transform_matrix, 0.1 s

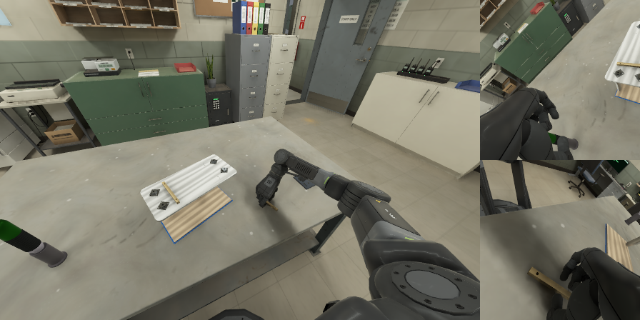R 446 -343 762, 0 0 -100, -36 93 0, 12, tips 18 28 107, 18 66 108, 6 44 74, -10 40 66, -21 39 59. L 406 289 1152, 0 0 -100, -98 21 0, 17, tips 17 -25 107, 17 -69 108, 6 -43 74, -10 -41 66, -21 -39 59. Base. Head -24 36. Camera 98 -36 1377, 70 -33 -63, -41 -91 2
right matrix: -0.934 -0.357 0.002 0.446 -0.357 0.934 0.003 -0.343 -0.003 0.002 -1.000 0.762; gripper: 0.012; thumb: 0.018 0.028 0.107; index: 0.018 0.066 0.108; middle: 0.006 0.044 0.074; ring: -0.010 0.040 0.066; little: -0.021 0.039 0.059
left matrix: -0.205 -0.979 0.004 0.406 -0.979 0.205 0.005 0.289 -0.005 -0.003 -1.000 1.152; gripper: 0.017; thumb: 0.017 -0.025 0.107; index: 0.017 -0.069 0.108; middle: 0.006 -0.043 0.074; ring: -0.010 -0.041 0.066; little: -0.021 -0.039 0.059
base: 0.000 0.000 0.000
head: -0.426 0.637

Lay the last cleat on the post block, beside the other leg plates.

right matrix: -0.934 -0.357 0.002 0.447 -0.357 0.934 0.004 -0.343 -0.003 0.003 -1.000 0.758; middle: 0.006 0.044 0.073; little: -0.022 0.039 0.059
left gripper: 0.016; index: 0.017 -0.070 0.107; middle: 0.006 -0.044 0.074; ring: -0.010 -0.041 0.065
head: -0.424 0.637
